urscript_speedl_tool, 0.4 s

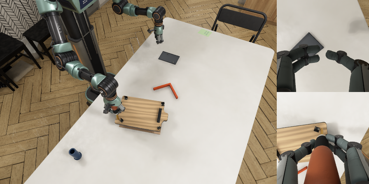R -173 880 473, -2 100 1, -96 -2 29, 18, tips 0 -22 145, 12 14 146, -12 13 146. L 100 953 1104, 0 100 1, -31 -1 95, 11, tips 0 14 130, 12 -14 131, -12 -14 131. Base. Camera 1088, -4 83 56, 100 5 0

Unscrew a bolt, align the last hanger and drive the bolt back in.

speedl(in_tool([0.001, -0.001, 0.010, 0.00, 0.00, 0.00]), a=5) # right
rq_move(247) # right
set_thumb([0.000, 0.000, 0.000]) # right
set_index([0.000, 0.000, 0.000]) # right
set_middle([0.000, 0.000, 0.000]) # right
speedl(in_tool([0.000, 0.000, 0.000, 0.00, 0.00, 0.00]), a=5) # left
rq_move(233) # left
set_thumb([0.000, 0.000, 0.000]) # left
set_index([0.000, 0.000, 0.000]) # left
set_middle([0.000, 0.000, 0.000]) # left
set_base([0.000, 0.000, 0.000])
